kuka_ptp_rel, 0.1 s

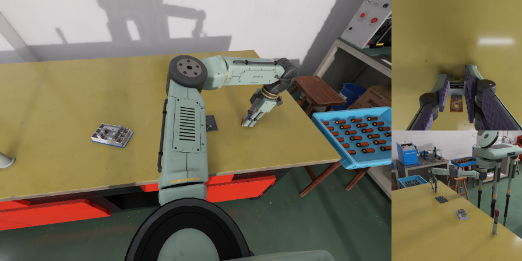R joints -2 104 103 83 -103 -94 -168, 685 -301 24, 1 25 -97, -100 1 0, 21. Torso joints 578. Base. Camera 232 -8 542, 63 -7 -77, -11 -99 0

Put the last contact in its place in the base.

PTP_REL {A1 0.10, A2 1.32, A3 0.38, A4 -0.14, A5 -1.32, A6 0.11, A7 0.37}
GRIP(10.9)
SET_torso({t1 -2.8})
